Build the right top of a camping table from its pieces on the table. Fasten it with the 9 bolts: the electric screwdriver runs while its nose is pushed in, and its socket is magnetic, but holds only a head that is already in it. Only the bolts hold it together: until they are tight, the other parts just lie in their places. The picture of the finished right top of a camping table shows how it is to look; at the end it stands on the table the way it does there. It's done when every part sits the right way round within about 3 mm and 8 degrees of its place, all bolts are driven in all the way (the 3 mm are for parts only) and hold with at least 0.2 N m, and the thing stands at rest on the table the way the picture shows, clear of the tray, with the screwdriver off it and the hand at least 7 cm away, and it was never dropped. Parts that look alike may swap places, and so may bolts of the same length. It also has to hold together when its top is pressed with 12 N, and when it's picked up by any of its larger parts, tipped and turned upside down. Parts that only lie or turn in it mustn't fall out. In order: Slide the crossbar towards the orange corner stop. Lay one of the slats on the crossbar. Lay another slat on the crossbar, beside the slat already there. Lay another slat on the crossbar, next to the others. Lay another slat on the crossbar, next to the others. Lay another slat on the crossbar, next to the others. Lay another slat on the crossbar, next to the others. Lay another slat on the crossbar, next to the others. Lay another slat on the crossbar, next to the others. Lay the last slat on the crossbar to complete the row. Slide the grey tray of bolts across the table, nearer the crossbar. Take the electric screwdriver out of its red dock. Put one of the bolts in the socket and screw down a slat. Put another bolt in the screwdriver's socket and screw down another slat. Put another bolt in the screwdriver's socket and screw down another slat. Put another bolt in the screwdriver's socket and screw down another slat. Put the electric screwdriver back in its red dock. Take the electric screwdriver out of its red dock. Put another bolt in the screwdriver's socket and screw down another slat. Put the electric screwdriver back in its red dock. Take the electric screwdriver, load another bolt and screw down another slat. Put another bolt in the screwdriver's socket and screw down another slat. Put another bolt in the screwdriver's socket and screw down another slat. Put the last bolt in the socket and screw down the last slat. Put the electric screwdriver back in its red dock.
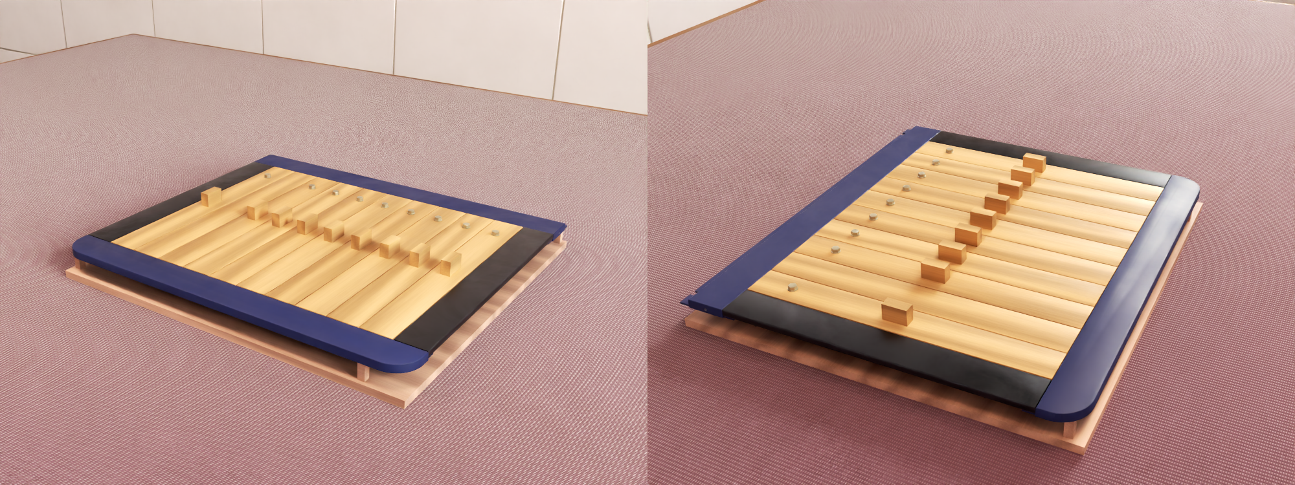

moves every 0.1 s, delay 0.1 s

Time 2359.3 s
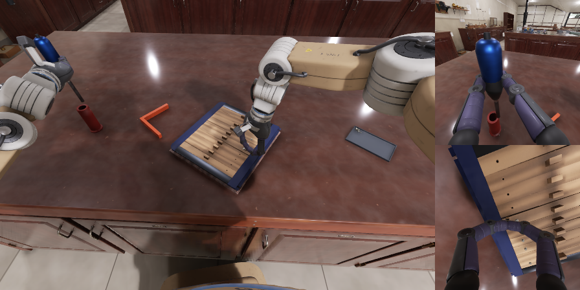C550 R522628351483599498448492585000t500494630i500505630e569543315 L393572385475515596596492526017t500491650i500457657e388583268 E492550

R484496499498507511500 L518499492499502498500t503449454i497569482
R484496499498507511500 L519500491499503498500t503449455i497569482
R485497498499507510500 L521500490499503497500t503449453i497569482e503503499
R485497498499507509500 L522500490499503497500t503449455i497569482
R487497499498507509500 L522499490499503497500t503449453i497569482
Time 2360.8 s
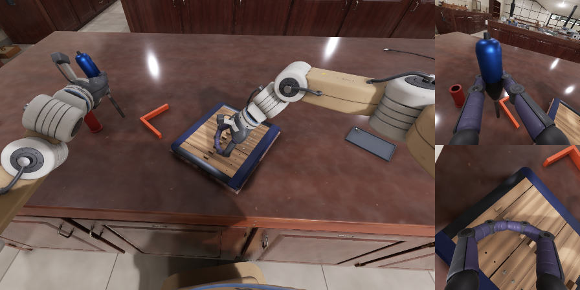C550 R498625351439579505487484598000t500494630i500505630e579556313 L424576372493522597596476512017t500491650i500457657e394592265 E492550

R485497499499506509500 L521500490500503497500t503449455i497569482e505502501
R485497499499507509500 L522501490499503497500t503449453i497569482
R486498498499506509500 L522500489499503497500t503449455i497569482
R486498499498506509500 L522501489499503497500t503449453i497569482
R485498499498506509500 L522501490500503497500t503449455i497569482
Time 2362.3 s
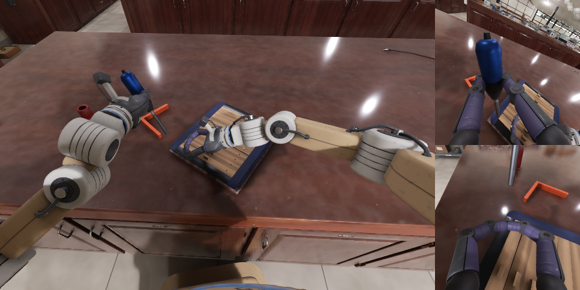C550 R474623352415547525525495597000t500494630i500505630e578578305 L454580359512526596591460500017t500491650i500457657e404596265 E492550

R492497498499504506500 L509499495500501499500t503449453i497569482
R493498498500504504500 L507499495500501499500t503449455i497569482
R495498499500503503500 L506499496t503449453i497569482
R496498499 L505499496t503449455i497569482
R498499499500501501500 L503498498500500500500t503449453i497569482
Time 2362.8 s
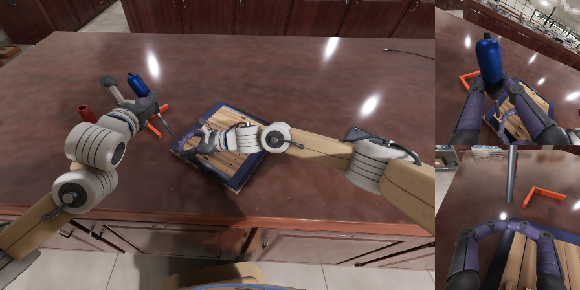C550 R470622352413540530532499595000t500494630i500505630e577582303 L458580357514526596591458498017t500491650i500457657e405597266 E492550

L501498498t503449455i497569482
R500498499 Lt503449453i497569482
Lt503449455i497569482
Lt503449454i497569482
Lt503449455i497569482
Lt503449453i497569482
Lt503449455i497569482
Lt503449453i497569482
Lt503449455i497569482
Lt503449453i497569482 B500498500
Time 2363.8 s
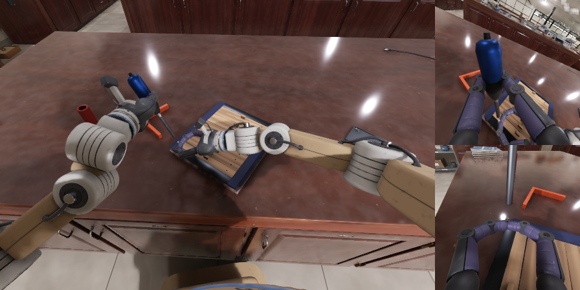C550 R469622352413540530532499595000t500494630i500505630e576583302 L458580357514526596591458498017t500491650i500457657e406597266 E492550

Lt503449455i497569482 B498490500
Lt503449453i497569482 B496478499
Lt503449455i497569482 B494465499
Lt503449454i497569482 B492454499
Lt503449455i497569482 B490444499
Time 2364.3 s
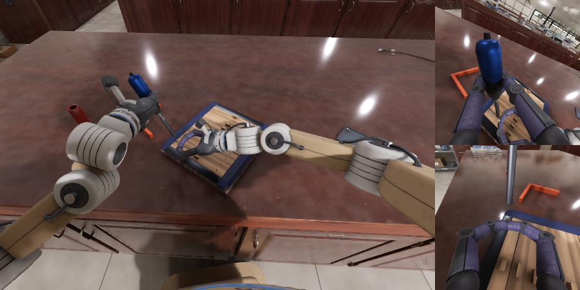C550 R470622352413540530533499595000t500494630i500505630e577583302 L459580357514526596591458498017t500491650i500457657e407597266 E492550

Lt503449453i497569482 B489439498
Lt503449455i497569482 B488435498
L501498498t503449453i497569482 B488436498
Lt503449455i497569482 B489442499
Lt503449453i497569482 B491449499
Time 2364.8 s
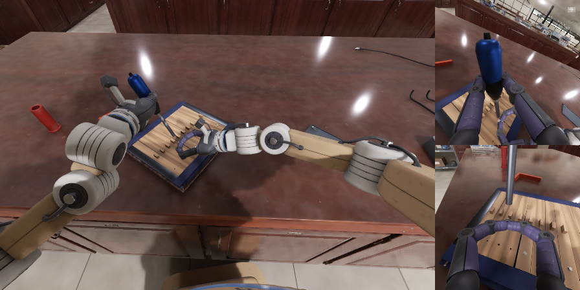C550 R469622352413540530532499595000t500494630i500505630e572583303 L458580357514526596591458498017t500491650i500457657e402597266 E492550

Lt503449455i497569482 B493458499
Lt503449453i497569482 B495470499
Lt503449455i497569482 B497484499
Lt503449453i497569482
Lt503449455i497569482
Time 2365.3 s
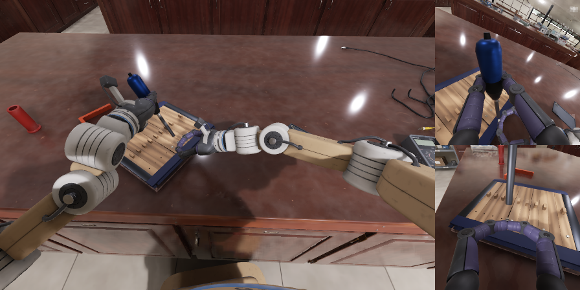C550 R469622352413540530532499595000t500494630i500505630e575583302 L457580357514526596591458498017t500491650i500457657e404597266 E492550

Lt503449453i497569482
Lt503449455i497569482
Lt503449454i497569482
Lt503449455i497569482
Lt503449453i497569482
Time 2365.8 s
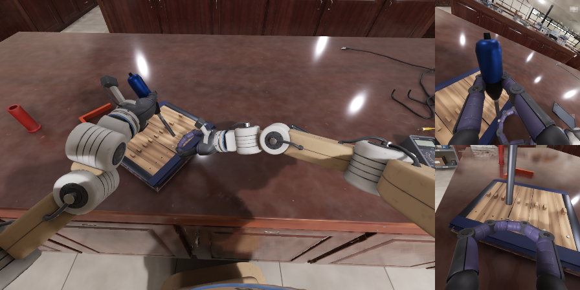C550 R469622352413540530532499595000t500494630i500505630e576583302 L458580357514526596591458498017t500491650i500457657e406597266 E492550

Lt503449455i497569482
Lt503449453i497569482
Lt503449455i497569482
Lt503449453i497569482
Lt503449455i497569482
Lt503449454i497569482
Lt503449455i497569482
Lt503449453i497569482
Lt503449455i497569482
Lt503449453i497569482
Lt503449455i497569482
Lt503449453i497569482
Lt503449455i497569482
Lt503449453i497569482
Lt503449455i497569482
Lt503449453i497569482
Lt503449455i497569482
Lt503449454i497569482
Lt503449455i497569482
Lt503449453i497569482
Lt503449455i497569482
Lt503449453i497569482
Lt503449455i497569482
Lt503449453i497569482
Lt503449455i497569482
Lt503449454i497569482
Lt503449455i497569482
Rt500502499 Lt503449453i497569482
Lt503449455i497569482
Lt503449453i497569482
Lt503449455i497569482
Lt503449453i497569482
Lt503449455i497569482
Lt503449453i497569482
Lt503449455i497569482
Lt503449454i497569482
Lt503449455i497569482
Lt503449453i497569482
Lt503449455i497569482
Lt503449453i497569482
Lt503449455i497569482
Lt503449453i497569482
Lt503449455i497569482
Lt503449454i497569482
Lt503449455i497569482
Lt503449453i497569482
Lt503449455i497569482
Lt503449453i497569482
Lt503449455i497569482
Lt503449453i497569482
R500499499 L501499498t503449455i497569482
R500500499 L502500498t503449454i497569482
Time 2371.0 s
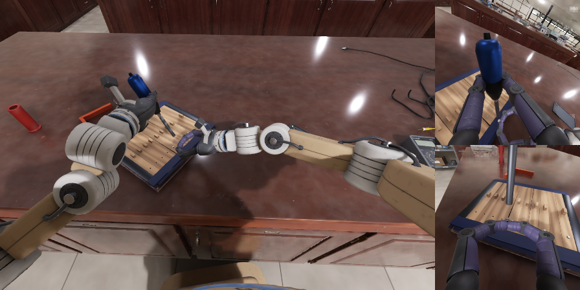C550 R469622352413540530532499595000t500494630i500505630e576583302 L458580357514526596591458498017t500491650i500457657e406597266 E492550

R500502499 L502503498500500501500t503449455i497569482
R500504499 L502505498t503449453i497569482
R499507499500499500500 L502508498500500502500t503449455i497569482
R499509499 L503510498t503449453i497569482
R500510499 L503512498500499501500t503449455i497569482
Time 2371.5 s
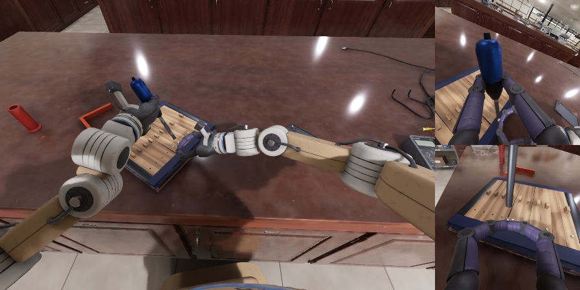C550 R469626352413540529532499595000t500494630i500505630e574584302 L459584357513526596591459498017t500491650i500457657e406598265 E492550

R500511499 L503514498t503449453i497569482
R499510499 L502511498500500501500t503449455i497569482e499502497
R499509499500499501500 L501510498t503449453i497569482
R500508500 L500508498t503449455i497569482
R500506499500500500500 L501506498t503449454i497569482
